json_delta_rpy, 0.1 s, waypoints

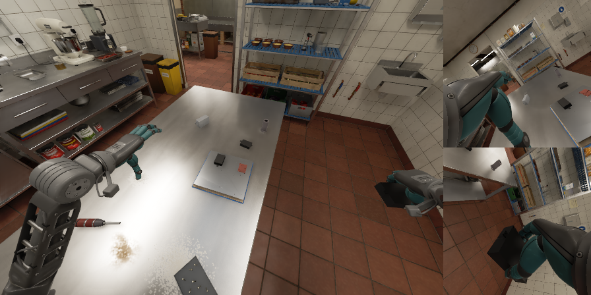R 452 -584 1036, -5 -50 -87, 100 -10 0, 66, tips 15 7 125, 23 88 125, 6 88 125, -10 43 56. L 567 241 1106, 46 -17 -87, -82 30 -50, 96, tips 15 36 107, 21 -130 107, 4 -130 108, -12 -131 104. Base. Head 0 47. Camera 239 0 1489, 68 0 -73, 0 -100 0

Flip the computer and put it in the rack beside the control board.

{"right": {"position": {"x": 0.3, "y": 0.0, "z": 1.0}, "rotation": {"roll": -0.1, "pitch": -0.1, "yaw": 0.2}, "grip": 0.53, "thumb": {"thumb_x": 0.5, "thumb_y": 23.4, "thumb_z": -2.5}, "index": {"index_x": -0.1, "index_y": -11.3, "index_z": -0.4}, "middle": {"middle_x": 0.5, "middle_y": -10.7, "middle_z": -1.4}, "ring": {"ring_x": 0.0, "ring_y": 0.0, "ring_z": -0.1}}, "left": {"position": {"x": 0.8, "y": 0.2, "z": -0.2}, "rotation": {"roll": 0.0, "pitch": 0.3, "yaw": 0.1}, "thumb": {"thumb_x": -0.4, "thumb_y": -0.5, "thumb_z": 0.2}, "index": {"index_x": -0.1, "index_y": 0.6, "index_z": 0.1}, "middle": {"middle_x": -0.1, "middle_y": 0.0, "middle_z": -0.1}, "ring": {"ring_x": 0.1, "ring_y": 0.0, "ring_z": -0.1}}, "base": {"forward": 0.2, "left": 0.4, "turn_left": 0.0}, "head": {"pan": -0.2, "tilt": 0.0}}
